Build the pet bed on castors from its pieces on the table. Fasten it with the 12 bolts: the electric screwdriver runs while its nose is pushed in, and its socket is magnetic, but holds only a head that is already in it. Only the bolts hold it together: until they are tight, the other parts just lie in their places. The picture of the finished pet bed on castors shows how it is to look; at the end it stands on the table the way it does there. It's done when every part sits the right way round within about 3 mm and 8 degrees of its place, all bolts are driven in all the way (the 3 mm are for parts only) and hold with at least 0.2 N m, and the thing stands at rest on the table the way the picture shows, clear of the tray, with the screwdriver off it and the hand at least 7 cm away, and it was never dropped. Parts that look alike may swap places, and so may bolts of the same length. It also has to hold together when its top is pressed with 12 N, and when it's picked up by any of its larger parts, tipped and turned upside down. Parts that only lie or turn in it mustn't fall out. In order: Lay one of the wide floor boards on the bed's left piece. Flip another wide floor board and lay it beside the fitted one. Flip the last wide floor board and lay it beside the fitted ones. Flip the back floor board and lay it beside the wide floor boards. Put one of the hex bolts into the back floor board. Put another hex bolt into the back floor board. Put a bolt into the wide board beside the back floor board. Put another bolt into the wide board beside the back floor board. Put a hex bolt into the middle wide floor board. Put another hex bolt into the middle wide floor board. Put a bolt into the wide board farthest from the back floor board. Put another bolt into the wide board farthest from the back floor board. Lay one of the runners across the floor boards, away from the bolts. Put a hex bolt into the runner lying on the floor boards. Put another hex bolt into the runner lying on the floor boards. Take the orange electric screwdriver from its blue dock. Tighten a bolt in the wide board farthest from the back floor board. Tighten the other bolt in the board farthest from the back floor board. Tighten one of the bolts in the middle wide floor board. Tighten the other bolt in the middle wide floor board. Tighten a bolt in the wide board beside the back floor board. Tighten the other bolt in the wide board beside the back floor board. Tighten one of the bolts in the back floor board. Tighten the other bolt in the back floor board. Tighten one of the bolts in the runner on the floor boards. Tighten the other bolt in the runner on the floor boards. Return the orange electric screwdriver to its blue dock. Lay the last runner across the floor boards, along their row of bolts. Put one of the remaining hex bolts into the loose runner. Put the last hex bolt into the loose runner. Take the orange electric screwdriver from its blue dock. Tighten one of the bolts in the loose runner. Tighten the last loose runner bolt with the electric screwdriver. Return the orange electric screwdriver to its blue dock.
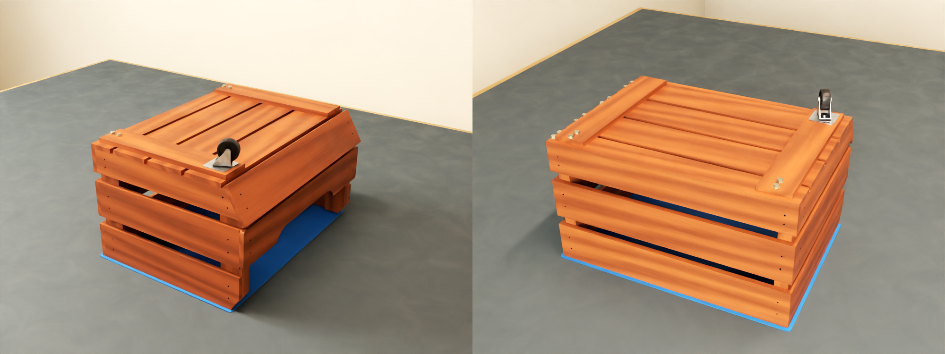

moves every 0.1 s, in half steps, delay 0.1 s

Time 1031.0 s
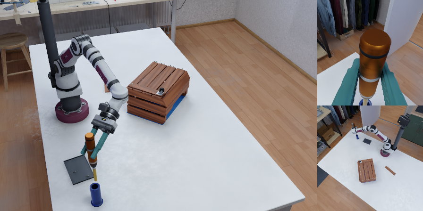C538 R443720460462547420410500543031

R573472579502476501500
R572476583500478500500
R568478585500480500500
R567480586503482500500
R567480589503482500500
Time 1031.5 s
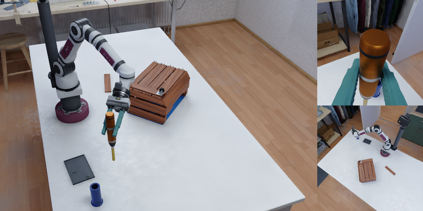C538 R460713480480547414403500523031

R567480592500482500500
R564482592500484500500
R563484591500484500500
R562486593503484500500
R559484593503484500500
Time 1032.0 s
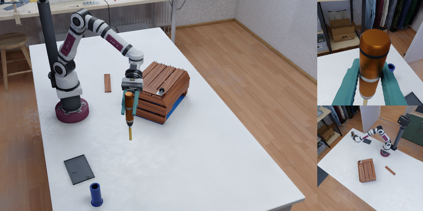C538 R477708504493547412400500507031

R558484595500484500500
R560484594500484500500
R563486594500484500500
R563488594502482501500
R562488596500482500500
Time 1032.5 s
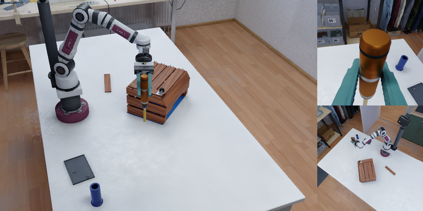C538 R493704531507547412400500492031

R559488596500484500500
R557490599500484500500
R558490600502482501500
R560490601501482498500
R558488603501484498500
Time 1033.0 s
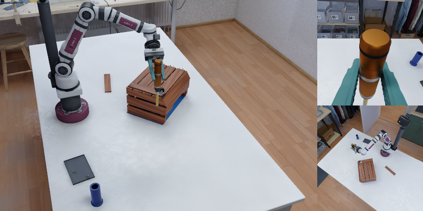C538 R506701553518547414402499479031

R556490603500484500500
R553494604500482500500
R553496604500482500500
R550496604500482500500
R547496604500482500500
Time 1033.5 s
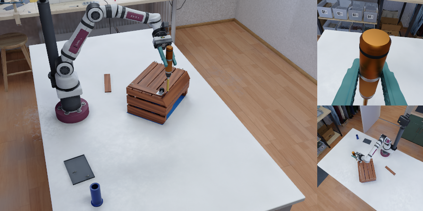C538 R519699580531547417406499465031

R546496606500482500500
R548496607500482500500
R548498607500482500500
R546500606501480498500
R545502607501478498500
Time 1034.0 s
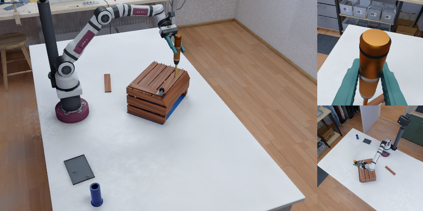C538 R531698607542548423413499452031

R544506612500478500500
R543510613500476500500
R539514611498472499500
R533518596498470499500
R525524574500470500500
